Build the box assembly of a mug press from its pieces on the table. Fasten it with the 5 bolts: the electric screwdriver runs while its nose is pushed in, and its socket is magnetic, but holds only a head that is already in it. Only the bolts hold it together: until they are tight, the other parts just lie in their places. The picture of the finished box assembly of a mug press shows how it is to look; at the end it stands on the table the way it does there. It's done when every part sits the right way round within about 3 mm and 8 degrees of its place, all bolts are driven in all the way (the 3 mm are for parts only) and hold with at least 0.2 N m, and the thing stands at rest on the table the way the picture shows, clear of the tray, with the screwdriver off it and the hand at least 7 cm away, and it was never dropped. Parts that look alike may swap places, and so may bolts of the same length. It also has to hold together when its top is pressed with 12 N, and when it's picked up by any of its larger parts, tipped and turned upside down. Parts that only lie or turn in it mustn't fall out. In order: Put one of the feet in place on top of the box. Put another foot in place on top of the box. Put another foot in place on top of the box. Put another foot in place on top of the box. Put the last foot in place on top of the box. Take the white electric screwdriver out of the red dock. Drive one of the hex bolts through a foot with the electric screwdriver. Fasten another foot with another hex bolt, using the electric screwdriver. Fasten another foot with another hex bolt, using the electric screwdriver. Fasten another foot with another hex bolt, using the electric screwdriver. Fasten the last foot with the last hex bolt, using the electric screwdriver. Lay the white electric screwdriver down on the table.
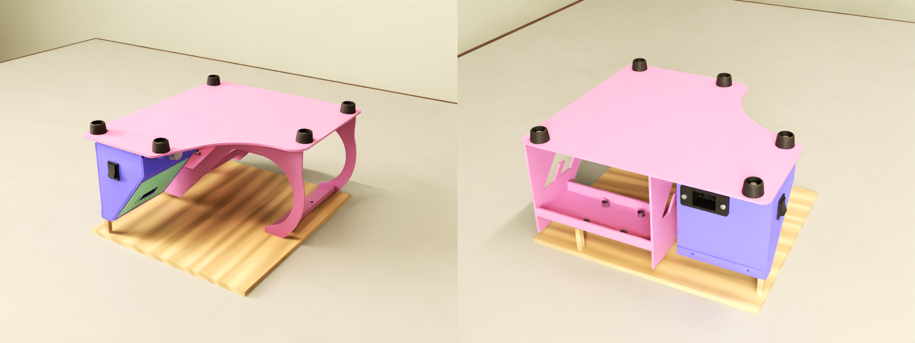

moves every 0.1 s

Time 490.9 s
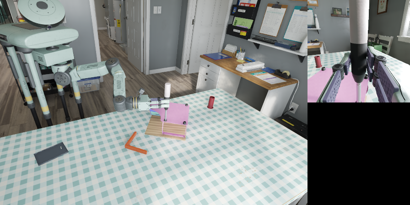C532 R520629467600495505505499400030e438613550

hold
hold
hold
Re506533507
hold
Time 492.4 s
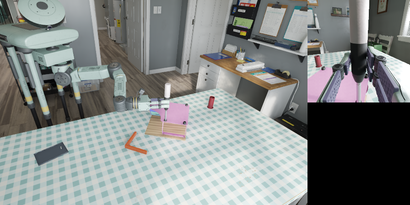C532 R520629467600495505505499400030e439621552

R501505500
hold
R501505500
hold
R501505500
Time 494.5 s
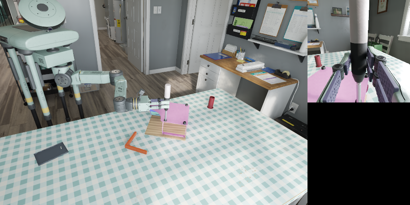C532 R520630467600496505505500400030e440634552

hold
hold
R501502500
R501499501
R501496501
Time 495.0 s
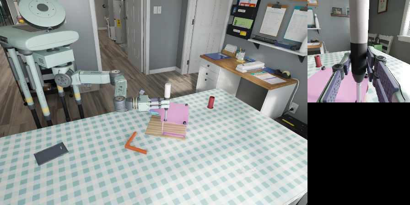C532 R520629467600495505505500400030e440634553

R501493501
R501486500
R500477500
R499476501
R499483500
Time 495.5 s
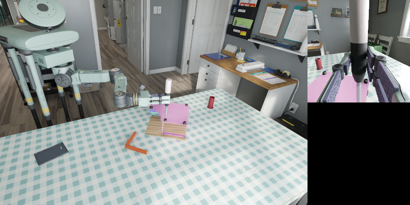C532 R520622467600496505505500400030e440630552

R500489500
hold
hold
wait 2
R499499500
hold
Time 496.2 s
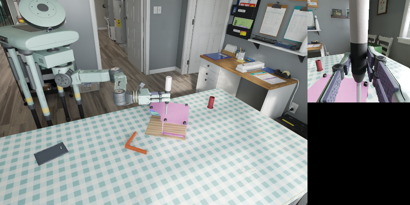C532 R520620467600496505505500400030e440629552

hold
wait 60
R497499502498500501500
R492499504495499503500
R486500508490498506500
R479501511485497509500
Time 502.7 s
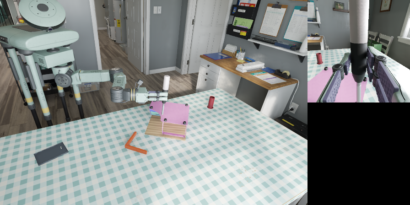C532 R516620470600504507507490401030e440630554

R472504513481495512500
R466507513479493514500
R462509512479491514500
R461509511480490513500e500510493
R464509509483490511500
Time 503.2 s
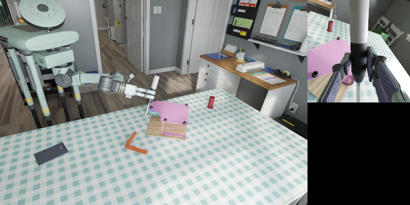C532 R497624477593533513527459413030e440636554

R467508506486491510500e500489498
R471509505488492509500e497457510
R464512507487490510500e492434515
R456517509486486513500e487435511
R450519506486484515500e486443502
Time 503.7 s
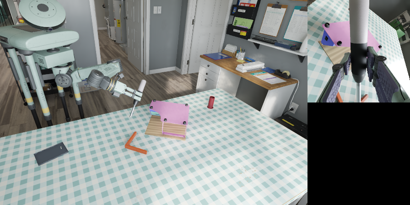C532 R478631481581555520552447433030e438615558

R448523502488484515500e488459495
R447526500490484514500e490470491
R446528500491484514500e493480490
R444527499492484514500e495486488
R444524498494484513500e495487486
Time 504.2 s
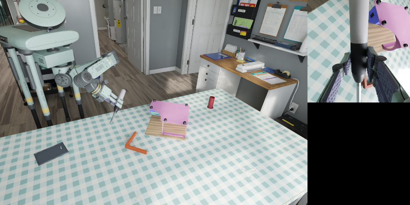C532 R448646483557577528580455461030e433600554

R445523497495483513500e498495483
R447522495496483512500e502505482
R447521493497483512500e499501480
R445520491497482512500e495493479
R442517490498481512500
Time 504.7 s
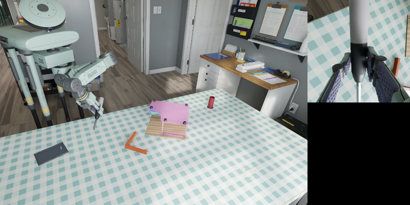C532 R422656481532588536595471489030e431598544

R442514490500482511500e500504475
R442514489501482511500
R445512488502481511500
R445512486503481511500e498511473
R443511483504481511500e499517470
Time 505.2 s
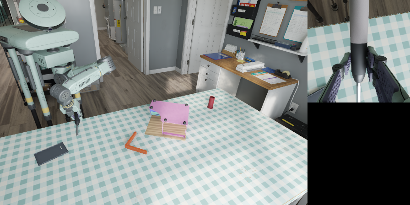C532 R389664475498589545597490524030e430602530

R445509482504482509500
R447508483505483509500
R455507484505485508500
R465506486505488507500
R474504489504491506500
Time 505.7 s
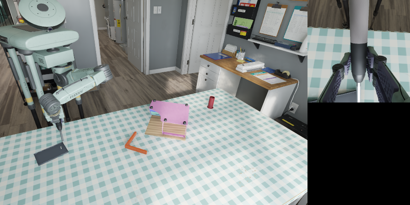C532 R365668468474583549588499548030e428610516

R480503492503493504500
R488501495
hold
hold
R500499500500500501500
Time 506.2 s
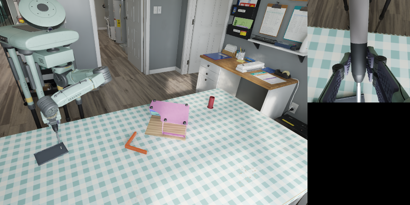C532 R361669466470582549585500552030e427612513

hold
hold
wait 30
R504500497e499498499
R512501492
R515503489501500500500
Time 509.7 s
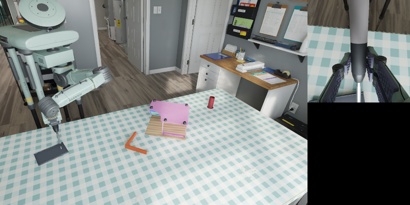C532 R363669465469581549585500552030e427613513

R511505491
R505506494
R499503496500500500500
R495501495
R493500495
